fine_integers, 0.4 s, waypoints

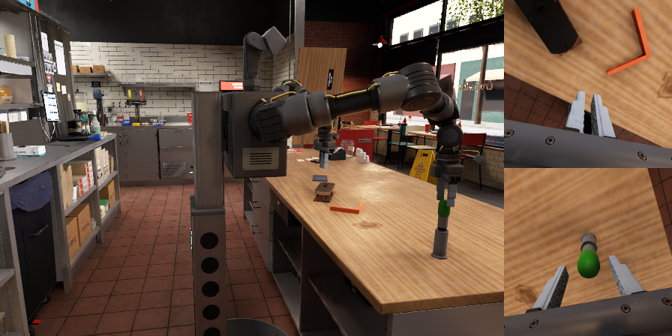R 629 -290 956, 4 -1 -100, -27 -96 0, 62. L 452 297 963, 0 0 -100, 26 -97 0, 11. Base. Camera -182 -1230 1272, 18 96 -19, 98 -19 0
62896,-28969,95580,31075,-4214,676,6180,45225,29742,96323,31135,4120,-12,1104,0,0,0

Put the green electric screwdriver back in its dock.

62700,-28932,99580,31123,-4032,642,6180,45139,29779,96411,31097,4320,-3,1104,-4,0,7
